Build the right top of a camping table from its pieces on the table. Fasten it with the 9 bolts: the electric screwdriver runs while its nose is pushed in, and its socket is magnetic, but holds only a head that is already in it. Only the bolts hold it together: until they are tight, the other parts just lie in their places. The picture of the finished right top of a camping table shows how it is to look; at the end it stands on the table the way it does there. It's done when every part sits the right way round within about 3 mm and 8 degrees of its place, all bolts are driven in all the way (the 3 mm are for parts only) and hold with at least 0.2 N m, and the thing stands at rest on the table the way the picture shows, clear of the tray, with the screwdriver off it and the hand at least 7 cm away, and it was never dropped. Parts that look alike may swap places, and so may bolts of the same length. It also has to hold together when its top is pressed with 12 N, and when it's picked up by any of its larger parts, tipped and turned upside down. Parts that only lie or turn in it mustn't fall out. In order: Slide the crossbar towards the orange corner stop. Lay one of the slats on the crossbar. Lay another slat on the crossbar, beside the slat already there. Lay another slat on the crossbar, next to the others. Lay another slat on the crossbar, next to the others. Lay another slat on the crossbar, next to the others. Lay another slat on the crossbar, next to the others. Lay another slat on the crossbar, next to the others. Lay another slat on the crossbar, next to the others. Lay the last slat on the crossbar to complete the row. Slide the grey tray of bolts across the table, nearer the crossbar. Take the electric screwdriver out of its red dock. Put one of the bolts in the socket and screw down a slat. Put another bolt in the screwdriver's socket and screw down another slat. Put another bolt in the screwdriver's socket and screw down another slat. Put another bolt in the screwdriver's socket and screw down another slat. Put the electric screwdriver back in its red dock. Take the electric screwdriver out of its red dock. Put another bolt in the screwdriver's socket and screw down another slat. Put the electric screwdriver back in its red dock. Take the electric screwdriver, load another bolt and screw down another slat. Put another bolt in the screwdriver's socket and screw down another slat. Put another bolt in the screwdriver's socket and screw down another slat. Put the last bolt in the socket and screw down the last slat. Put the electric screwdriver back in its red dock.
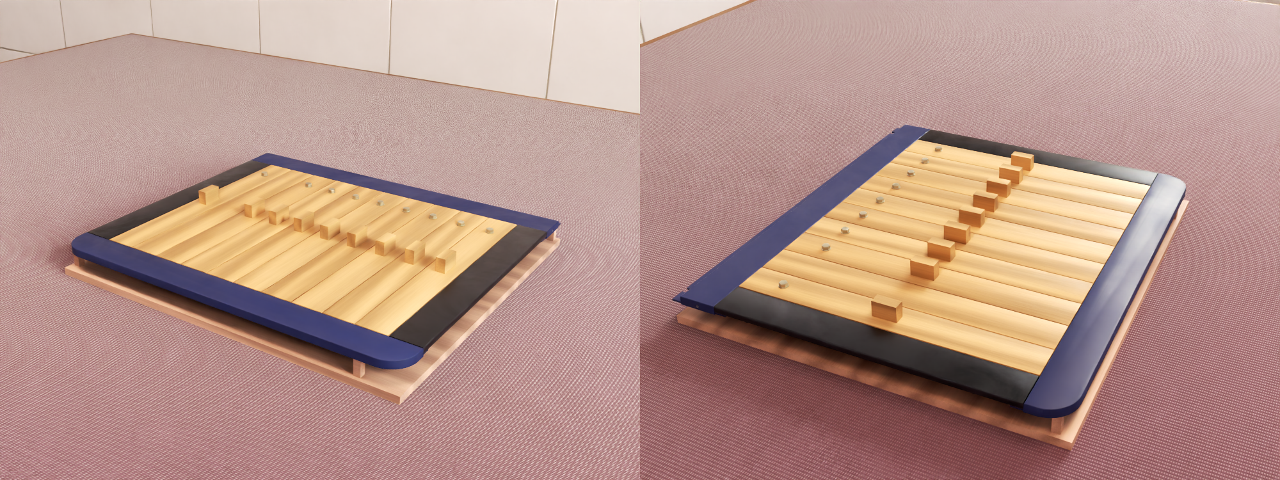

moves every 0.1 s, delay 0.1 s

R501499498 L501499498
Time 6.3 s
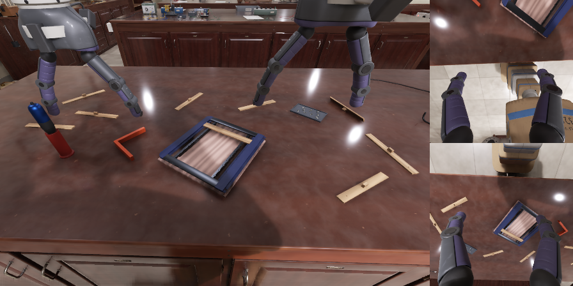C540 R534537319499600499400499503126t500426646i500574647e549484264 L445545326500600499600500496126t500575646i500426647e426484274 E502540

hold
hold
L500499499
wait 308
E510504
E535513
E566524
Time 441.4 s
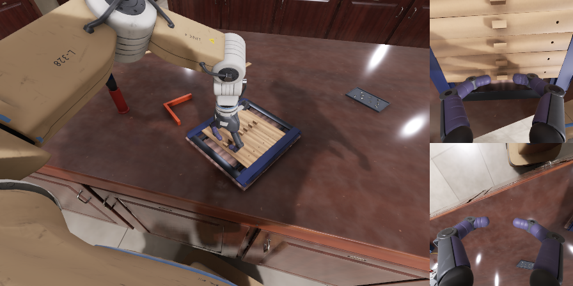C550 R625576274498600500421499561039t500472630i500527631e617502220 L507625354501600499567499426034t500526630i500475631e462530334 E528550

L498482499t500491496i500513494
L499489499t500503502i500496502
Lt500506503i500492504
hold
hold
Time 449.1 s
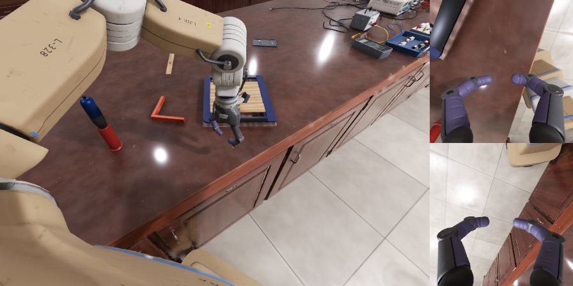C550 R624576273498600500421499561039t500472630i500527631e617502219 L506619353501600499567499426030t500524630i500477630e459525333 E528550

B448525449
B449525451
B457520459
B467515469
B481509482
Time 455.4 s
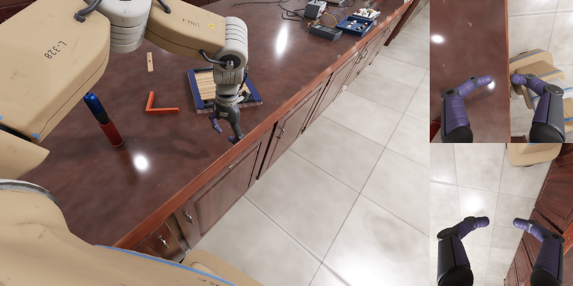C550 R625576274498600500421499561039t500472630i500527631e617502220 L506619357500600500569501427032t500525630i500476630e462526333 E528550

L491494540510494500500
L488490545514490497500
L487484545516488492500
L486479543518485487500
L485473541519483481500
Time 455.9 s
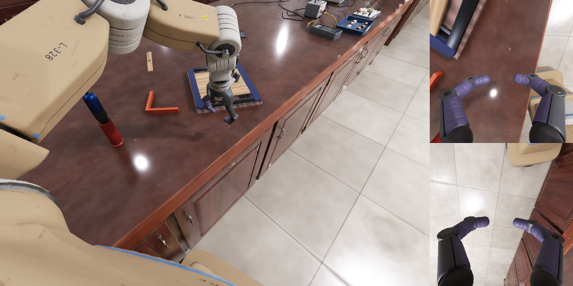C550 R625576274498600500421499561039t500472630i500527631e617502220 L501615378502598519578511438038t500528630i500473630e459526334 E528550

L485468535519481476500
L484463531518480472500
L484460526516480468500
L484459522515480466500
L484459519513481464500
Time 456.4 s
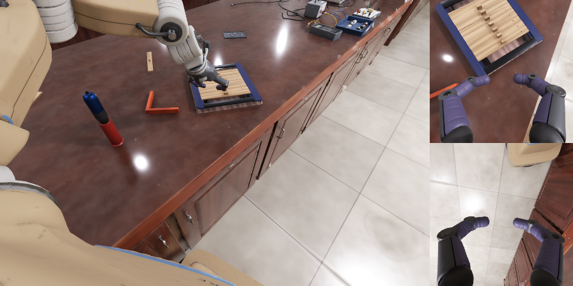C550 R625575274498600500421499561039t500472630i500527631e618502220 L494597397531577556594482472038t500528630i500473630e423525336 E528550

L483459517512482463500
L483460514510484462500
L483460511509486462500
L480460509509487460500
L479461506508489460500
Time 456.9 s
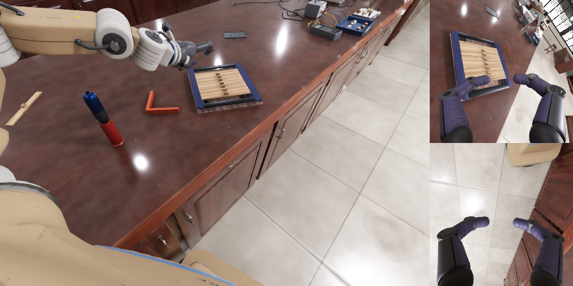C550 R625575274498600500421499561039t500472630i500527631e618502220 L487578405548541578573432491038t500528630i500473630e403533331 E528550

L478462505508490459500
L478462504507491459500e492517495
L475463502507491458500
L474465500507493459500
L471468499507493458500
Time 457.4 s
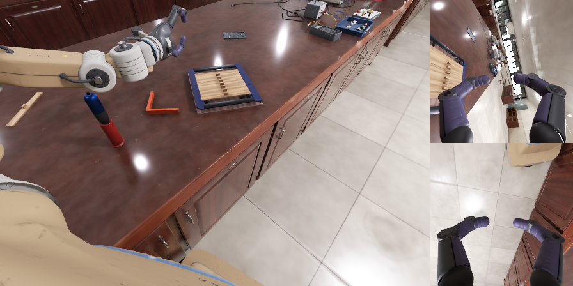C550 R625576274499600500421499561039t500472630i500527631e618503221 L476558409545497589511401491038t500528630i500473630e394544325 E528550

L470468499507494458500
L468469497506495458500
L467470495506495459500
L465473493507495459500
L465478493506495461500e516523506
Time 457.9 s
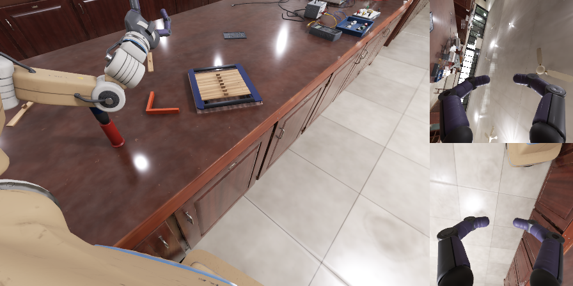C550 R625576274499600500421499561039t500472630i500527631e618503220 L457540408516462591438425480038t500528630i500473630e398552327 E528550

L465482492505495463500e513533501
L467486492505495467500e512541496
L466488491505495470500e514543494
L462489490505494468500e520545492
L458491489504493466500e528545493
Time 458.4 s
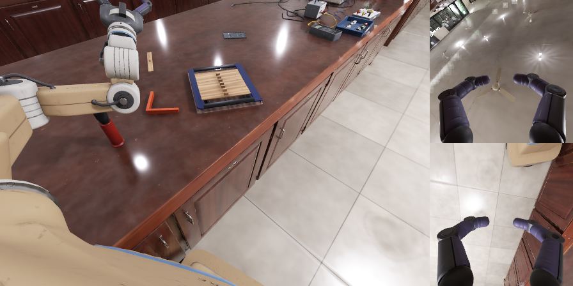C550 R625576274499600500421499561039t500472630i500527631e618502220 L440532405486455588409470471038t500528630i500473630e401565325 E528550

L453495488504491465500e535543493
L452499486504490466500e540537496
L449502486504489466500e545529499
L449504486504488468500e548519503
L450507486504487469500e549510506
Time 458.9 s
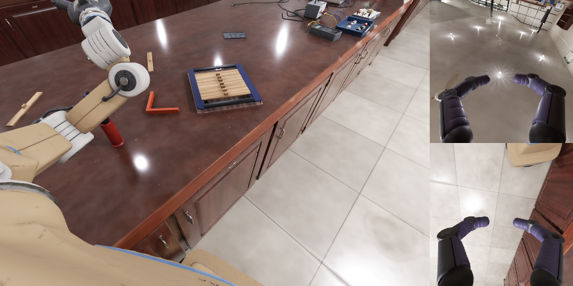C550 R625576274498600500421499561039t500472630i500527631e618502221 L416530400451470582414529459038t500528630i500473630e416584322 E528550

L452509486504487470500e548500509
L452512485504486472500e547492511
L453513485503486474500e543484512
L452516485503485475500e540477514
L453517486503484476500e532471516
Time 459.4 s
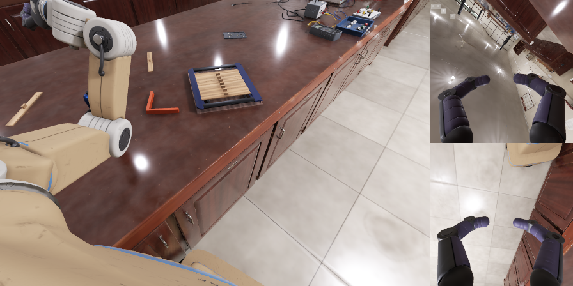C550 R625576274499600500421499561039t500472630i500527631e618502220 L388535393425498566451569446038t500528630i500473630e438584326 E528550

L453519487503484477500e525466516
L453520487503484478500e518462516
L455521487504484481500e511462514
L457522488504484482500e501465513
L458523490505484484500
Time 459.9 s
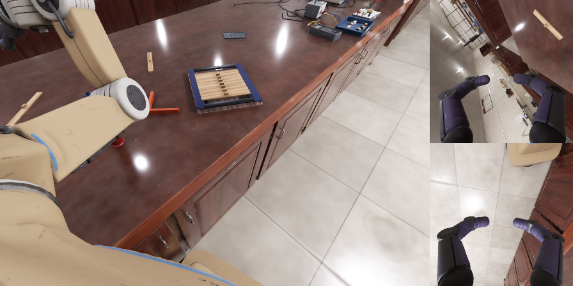C550 R625576274499600500421499561039t500472630i500527631e618503220 L361548385414530542502584445038t500528630i500473630e448564335 E528550

L457524490506484485500
L457525490508485485500
L458526491510486485500
L458528491513486485500
L459529491516487485500
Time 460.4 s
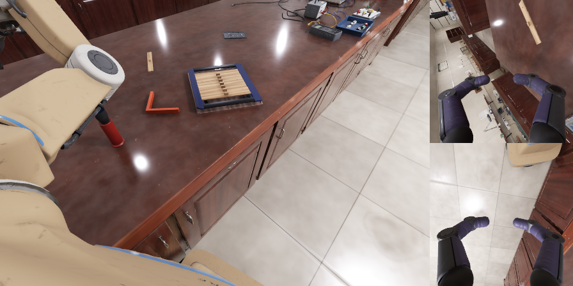C550 R625576274499600500421499561039t500472630i500527631e618502220 L338563380417550524540584463038t500528630i500473630e432553338 E528550

L462528493520489485500
L465528495524491484500
L468526497528493483500
L472523498531494481500
L477520499532497479500
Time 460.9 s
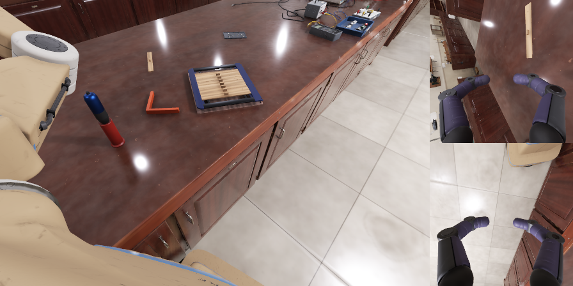C550 R625576274499600500421499561039t500472630i500527631e618502220 L320578377427562530565576502038t500528630i500473630e419549337 E528550

L481517500533499478500
L484514501533500476500
L487513502532501475500
L490510502527502478500
L493507502523503481500
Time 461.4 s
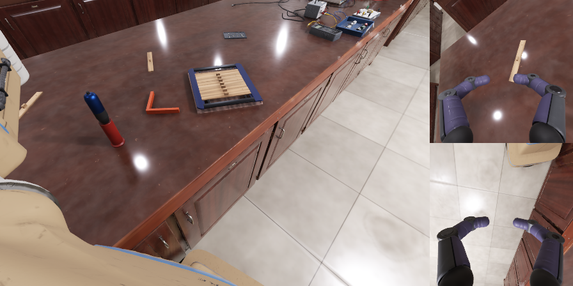C550 R625576274498600500421499561039t500472630i500527631e618502221 L310590378455559567589525539038t500528630i500473630e395542326 E528550

L496503502517502487500
L498500501511502492500
L500499500505501496500
hold
hold
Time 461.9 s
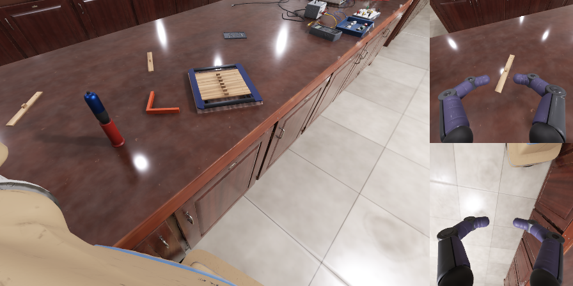C550 R625576274498600500421499561039t500472630i500527631e618503221 L308592379466551579592500539038t500528630i500473630e386543319 E528550

hold
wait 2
R500500499 L501499499
R500505499 L501504499e501508501
R501512498 L501511498e503519503
R501519498 L500517498e504528505
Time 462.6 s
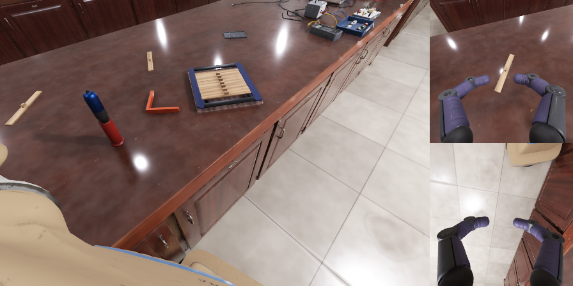C550 R625575274499600500421499561039t500472630i500527631e618502221 L308591379466551579592500539038t500528630i500473630e386543319 E528550

R500524499e502523503 L501522499e505532505
R500529499e503528503 L501528499e505537505
R500533498e503533503 L500532499e505542505
R500533499500500500500e501535502 L500532499e504543505
R500533498e500535502 L501532499e503542505
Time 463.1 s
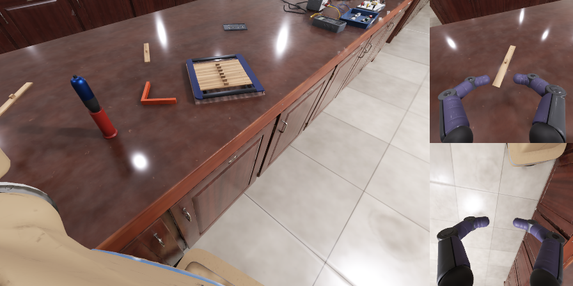C550 R624578272499600499421499561039t500472630i500527631e619503219 L307594377467551579592500539038t500528630i500473630e388547319 E528550

R501530498e498534501 L501529498e503539505
R500526498e497531500 L501525498e502536505
R500520499e495525500 L501519499e501530505
R500514499e494519500 L500513499e500523504
R500506498e493511500 L500505499e499515503
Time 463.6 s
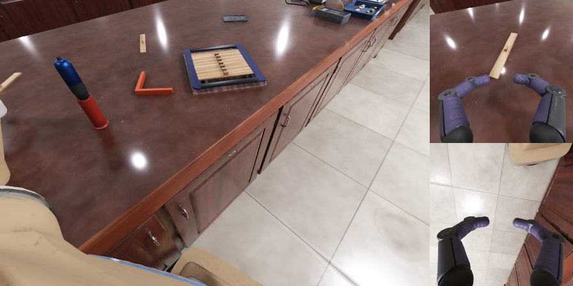C550 R623580270499600499421499561039t500472630i500527631e620505217 L306596375467551579592500539038t500528630i500473630e389553319 E528550

R500500498
hold
hold
hold
hold
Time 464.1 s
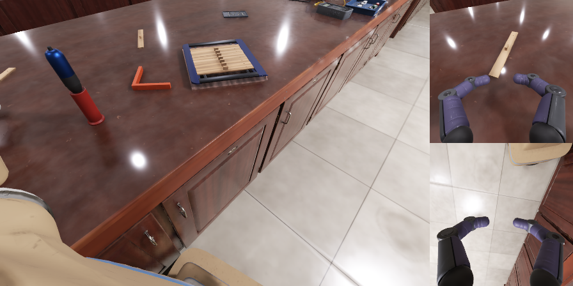C550 R623576269499600499421499561039t500472630i500527631e618502216 L306592375466551579592500539038t500528630i500473630e388552319 E528550

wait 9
L500499499
L498501499
L494505500500501500500
L488511502500502500500
L484514503
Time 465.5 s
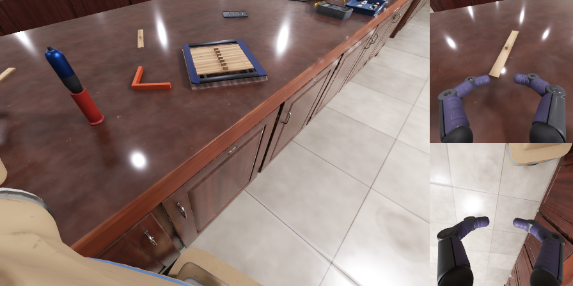C550 R622576269499600499421499561039t500472630i500527631e618502216 L304593375467551579592500539038t500528630i500473630e387552317 E528550

L486511503500501500500
L490505503
L492503503501500501500
L495503503501500501500
L499504501
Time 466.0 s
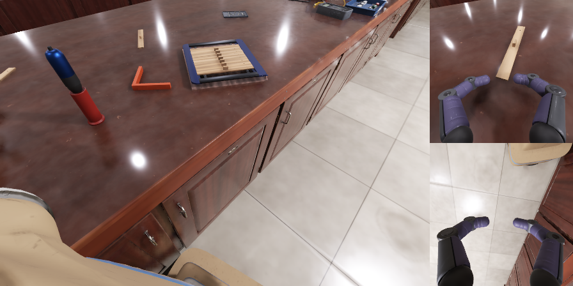C550 R623576269498600499421499561039t500472630i500527631e619503216 L298599378468551580593500537038t500528630i500473630e375554303 E528550

L501502500e498509493
hold
L502500499500501500500
L501499499
L501498499
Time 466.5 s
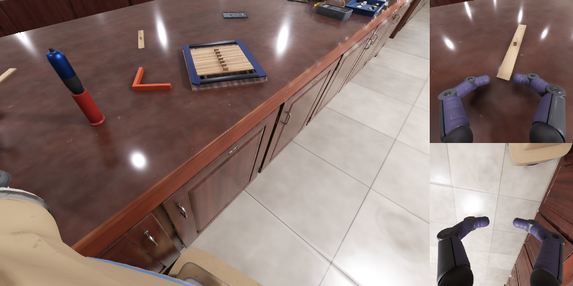C550 R623576270499600499421499561039t500472630i500527631e619503216 L298601378469551580593500536038t500528630i500473630e374557300 E528550

L501497498501500500500
L501498498
hold
Lt500497500i500501500
L501498499t500493500i500505500
L502498500
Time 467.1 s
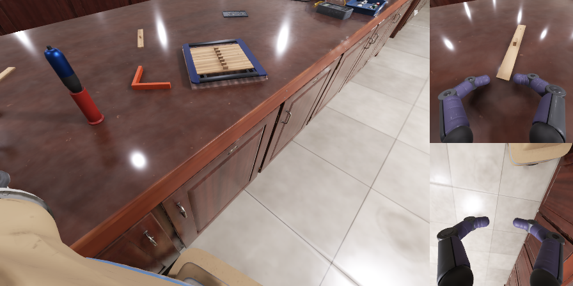C550 R623575269499600499421499561039t500472630i500527631e618502216 L298600378469550581593500536037t500527630i500473630e374557300 E528550

Li500505500
L501497499i500505500
L501497499t500499500i500505500
Lt500498500i500505500
Lt500497500i500505500
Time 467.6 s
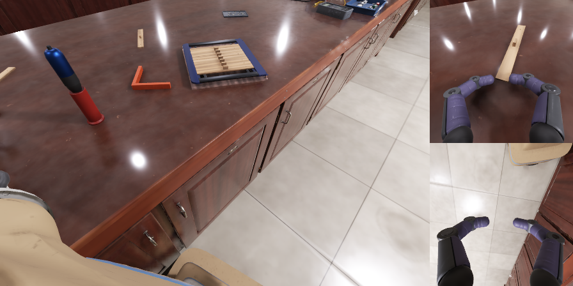C550 R623575269499600499421499561039t500472630i500527631e618502216 L298600379469550581593500536023t500521630i500481630e374557300 E528550

Lt500496500i500505500
Lt500496500i500505500
Lt500504500i500496500
Lt500511500i500486500
Lt500511501
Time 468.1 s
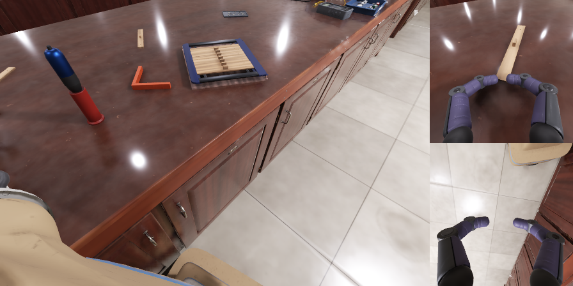C550 R623575269499600499421499561039t500472630i500527631e618502216 L298600379469550581593500536018t500519630i500485630e374557300 E528550

Li500491500
Lt500502500
hold
hold
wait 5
L501496498e504503506
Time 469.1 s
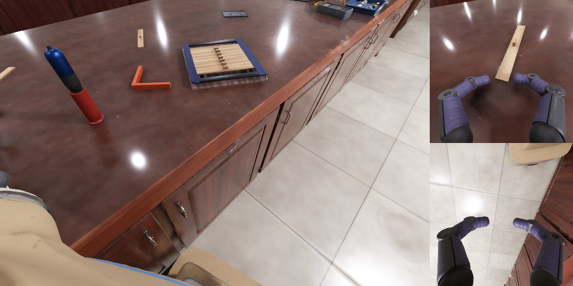C550 R623575269499600499421499561039t500472630i500527631e618502216 L298600379469550581593500536038t500528630i500473631e374557300 E528550

L500493498e508506511
L501488499
L500483502e502496506
L499480504e490480490
L499484503
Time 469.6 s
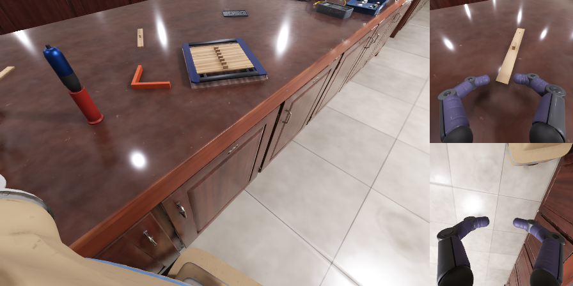C550 R622575269499600499421499561039t500472630i500527631e618502216 L298596379469551580593500536038t500528630i500473631e377558304 E528550

L501491501
hold
hold
hold
hold
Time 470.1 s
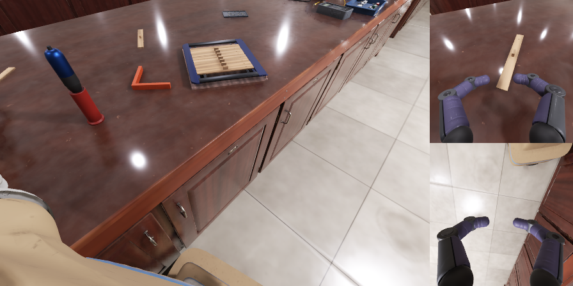C550 R623576269499600499421499561039t500472630i500527631e618502216 L297593381469550581593500536038t500528630i500473631e374553301 E528550

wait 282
L499500496500499500500t500503500i500497500e503505504
L498502494499497500500
L501501494500494500500
L504498492500489501500e537529537
L505497491500487501500
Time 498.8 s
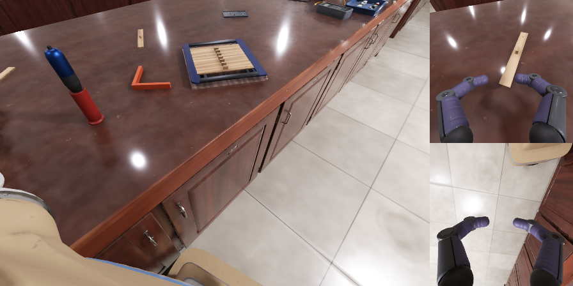C550 R623575269499600499421499561039t500472630i500527631e618502216 L297594379464551578591500542044t500531630i500470631e379559307 E528550

L503498489500486501500
L501501489500487500500
L501500491500490500500
L500499494500494500500
hold
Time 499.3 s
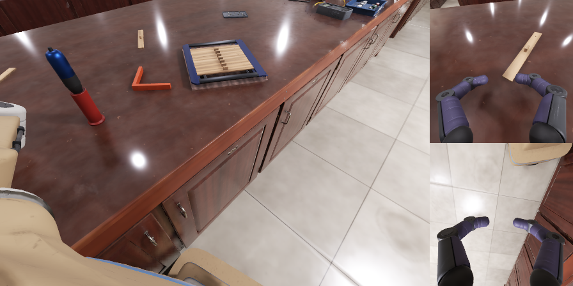C550 R623576269499600499421499561039t500472630i500527631e618503216 L298595374448551569580500560044t500531630i500470631e392569317 E528550

L500499498500499500500
hold
L501498499
hold
Le501497505
Le502488509
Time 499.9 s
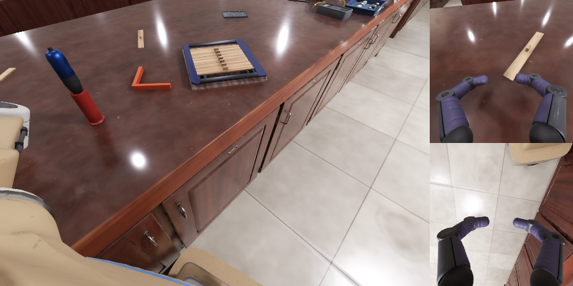C550 R623576269499600499421499561039t500472630i500527631e618503216 L298595374447551568579501561044t500531630i500470631e393569317 E528550

Le501481510
L500497498e499476508
L500497498500500500500e498476506
Le496475504
Le495475502
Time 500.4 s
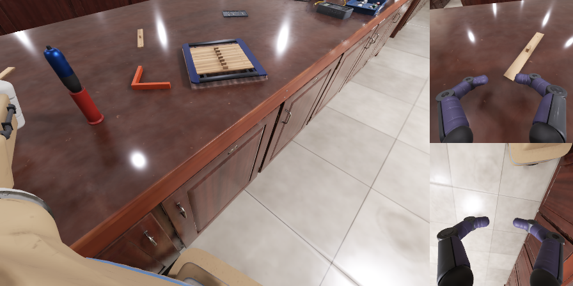C550 R622575269499600499421499561039t500472630i500527631e618502216 L298594374447550569579500561044t500531630i500470631e393559321 E528550

Le493475500
Le492476498
Le491477495
Le491477493
Le490479492
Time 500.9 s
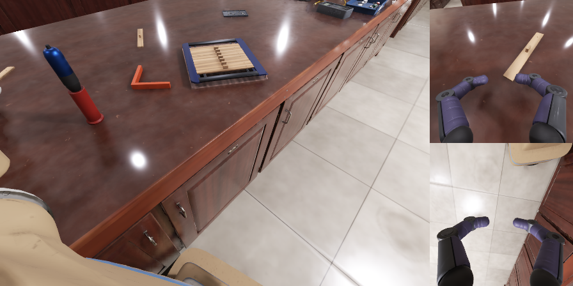C550 R622575269499600499421499561039t500472630i500527631e618502216 L298594374447550568579500561044t500531630i500470631e389544320 E528550

Le490481491
Le489483489
R500498499501500500500 Le489483488
Le491488489
L501498499
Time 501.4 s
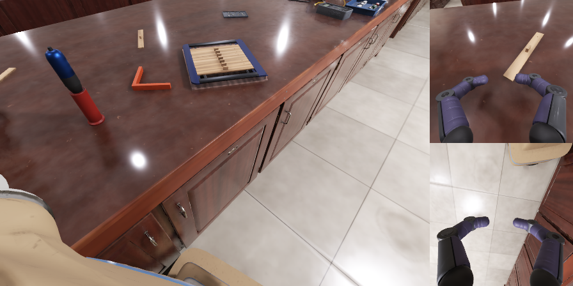C550 R622576269499600500421499561039t500472630i500527631e619503216 L298595374447551568579501561044t500531630i500470631e383536315 E528550

hold
hold
hold
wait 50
L500501501
L499506503
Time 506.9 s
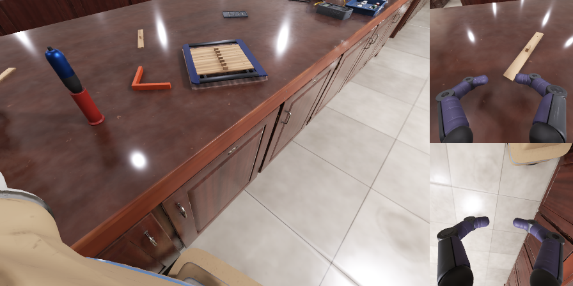C550 R622576269499600500421499561039t500472630i500527631e619503216 L298595374447551568579501561044t500531630i500470631e383535314 E528550

L499510506
L500512508
L500511508
L500508508
L500504510
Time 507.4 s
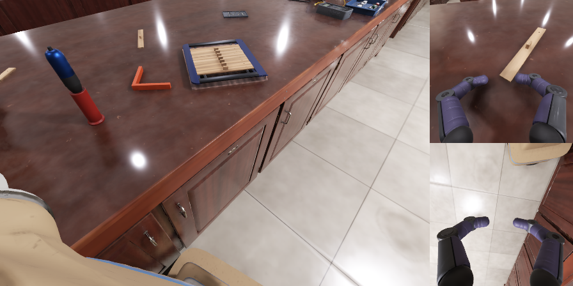C550 R622576269498600500421499561039t500472630i500527631e619503216 L297602378447551568579501561044t500531630i500470631e380543311 E528550

L499499510
L496494510501500501500e498518496
L499496509501500500500e501522499
L502499508
L505501505e499515494
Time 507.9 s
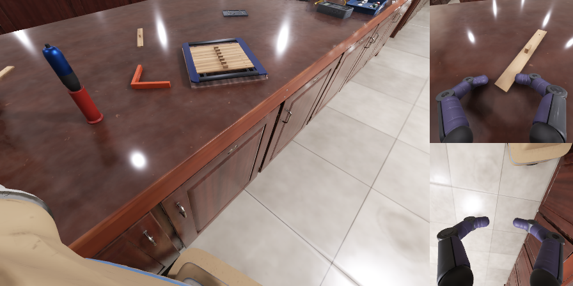C550 R622575269499600500421499561039t500472630i500527631e618502215 L296600384447550569579501561044t500531630i500470631e379550309 E528550

L503501501
hold
hold
Lt500494500i500504500
L500498498t500492500i500505500
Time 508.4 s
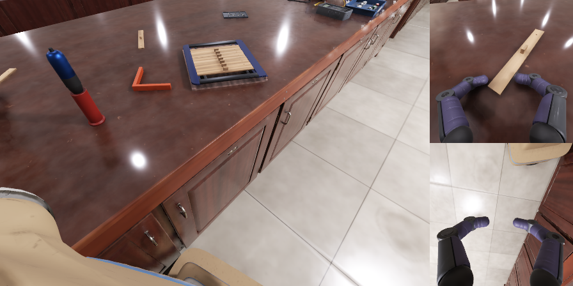C550 R623577270498600500421499561039t500472630i500527631e619503216 L297603385447550569579500561044t500531630i500470631e379554308 E528550

Li500505500
Li500505500
Lt500503500i500501500
Lt500501499i500503499
Lt500498498i500507497
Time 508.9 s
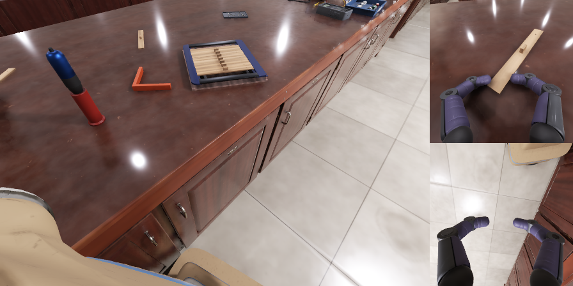C550 R623577270499600500421499561039t500472630i500527631e619503216 L297603385447550569579500561033t500525631i500475631e379555308 E528550

Lt500495497i500510496
Lt500494497i500510496
Lt500495499i500506498
Li500506498
Lt500495499i500508497
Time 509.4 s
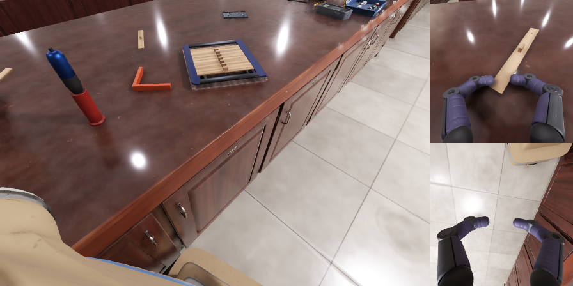C550 R622577270499600500421499561039t500472630i500527631e619503216 L297603385447550569579500561025t500522629i500480629e378555308 E528550

Lt500494499i500510497
Li500510496
hold
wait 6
L501499499
L502498498499500499500e503496507
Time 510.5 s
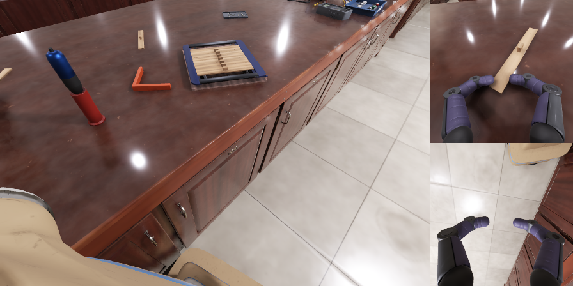C550 R622577270499600500421499561039t500472630i500527631e619503216 L297603385447550569580500561024t500521629i500480630e378555308 E528550

L504499497499501499500i500511495
L508499495499501499500t500494498
L514499491498502498500i500512494e513473519
L519498487497503498500i500511494
L522498484496504497500t500494498i500512494
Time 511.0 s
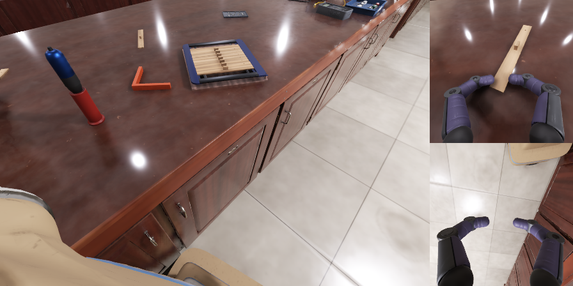C550 R622576270499600500421499561039t500472630i500527631e619503216 L302603382451553569582500558022t500520630i500482630e384544316 E528550

L524497482496504497500
L525497481496504497500i500510495
L524497482496504498500t500493497
L523497483496505498500i500509496
L524497483496505497500t500492496e511491507
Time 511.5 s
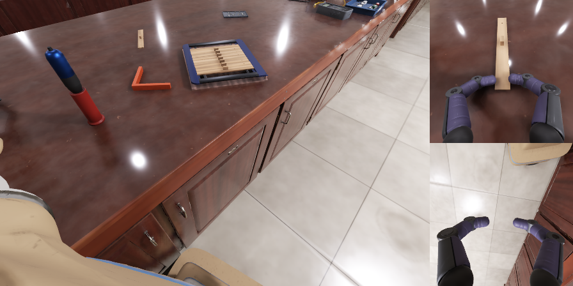C550 R622576269499600500421499561039t500472630i500527631e619503216 L313602374458560568585501552020t500520631i500484629e391537322 E528550

L525498482496505497500
L524499483496505497500
L524498483496505497500
L525498482496505497500
L525498482496505498500
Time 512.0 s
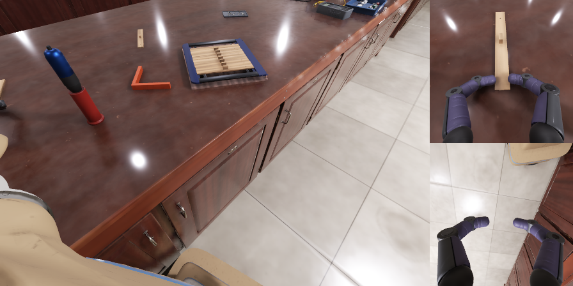C550 R622575269499600500421499561039t500472630i500527631e618502216 L325601365466566567589500545019t500519631i500483629e397533326 E528550

L525498482495505498500e507492503
L524499482495505498500e503485499
L524499482496505497500e502483498
L524499482496505497500e502483498
L524499482495505498500e502480496
